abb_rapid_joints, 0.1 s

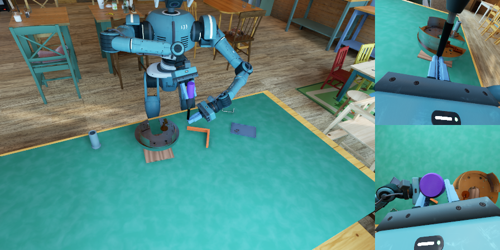R joints 101 18 -95 98 -110 69 -117, 532 29 305, 53 22 -82, 38 -92 0, 35. L joints 48 39 -66 86 -60 36 -69, 526 40 146, 24 -90 -37, -97 -25 0, 3. Torso joints 411. Base. Camera 1368 -167 876, -73 17 -66, 18 98 6
T_ROB_R: MoveAbsJ [101.4,18.3,-94.5,98.1,-110.2,69.4,-116.9], vmax, fine, tool0;
T_ROB_R: g_MoveTo 34.6;
T_ROB_L: MoveAbsJ [48.4,39.4,-65.6,86.3,-59.9,36.0,-69.2], vmax, fine, tool0;
T_ROB_L: g_MoveTo 2.6;
Set_torso [410.9];
Set_base [0.0,0.0,0.0];

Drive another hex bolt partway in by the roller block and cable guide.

T_ROB_R: MoveAbsJ [101.1,18.8,-94.3,98.1,-109.7,68.4,-119.2], vmax, fine, tool0;
T_ROB_R: g_MoveTo 0.7;
T_ROB_L: MoveAbsJ [48.3,39.4,-65.4,86.4,-59.7,36.0,-69.5], vmax, fine, tool0;
T_ROB_L: g_MoveTo 0.3;
